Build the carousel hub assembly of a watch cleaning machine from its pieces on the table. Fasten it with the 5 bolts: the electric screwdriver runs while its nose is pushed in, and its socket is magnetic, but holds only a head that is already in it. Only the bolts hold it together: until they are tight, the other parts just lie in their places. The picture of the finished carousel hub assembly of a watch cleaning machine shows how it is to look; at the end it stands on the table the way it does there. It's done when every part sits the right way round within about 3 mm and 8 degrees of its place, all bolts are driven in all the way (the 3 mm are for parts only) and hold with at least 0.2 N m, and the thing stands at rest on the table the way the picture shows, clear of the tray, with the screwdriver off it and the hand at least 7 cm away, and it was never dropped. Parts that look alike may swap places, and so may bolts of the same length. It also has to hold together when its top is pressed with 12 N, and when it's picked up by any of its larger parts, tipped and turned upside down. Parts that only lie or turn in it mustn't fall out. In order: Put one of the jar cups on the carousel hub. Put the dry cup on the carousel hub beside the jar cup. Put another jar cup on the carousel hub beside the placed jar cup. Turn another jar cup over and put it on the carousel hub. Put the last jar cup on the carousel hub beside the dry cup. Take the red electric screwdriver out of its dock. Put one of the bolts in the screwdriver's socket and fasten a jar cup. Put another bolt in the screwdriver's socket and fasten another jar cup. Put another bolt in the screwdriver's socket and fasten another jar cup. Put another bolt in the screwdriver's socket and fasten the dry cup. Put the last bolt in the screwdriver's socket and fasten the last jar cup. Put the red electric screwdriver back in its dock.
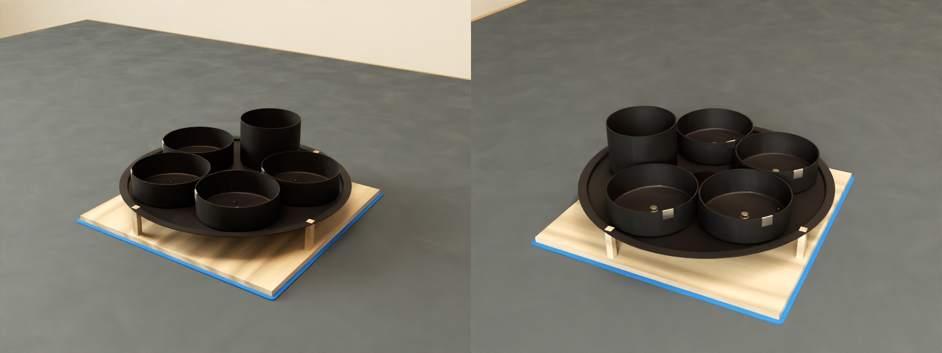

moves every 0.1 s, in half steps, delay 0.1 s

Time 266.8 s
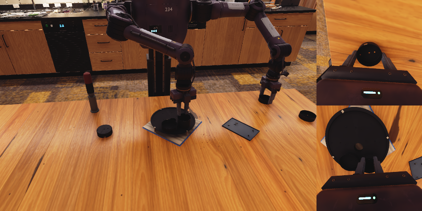C534 R529646448502600500594499534025e462549464 L657663505500600500521500402072e634549560

R492520503
hold
hold
hold
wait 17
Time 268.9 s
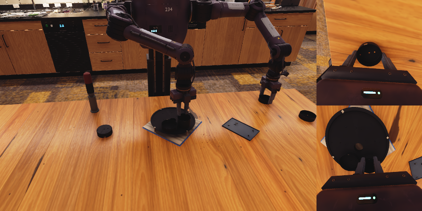C534 R529646448502600500594499534025e461549464 L657662505500600500521500402072e634549560

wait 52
R492520501
R490522500
R492522501
R493524505
R495524507
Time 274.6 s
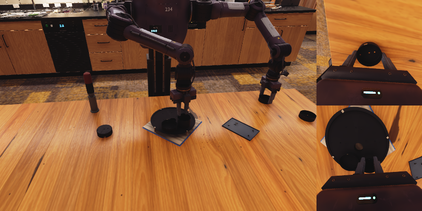C534 R529646448502600500594498534025e461549464 L657662505500600500521500402072e634549560

hold
R495524505
R492524503
R490524500
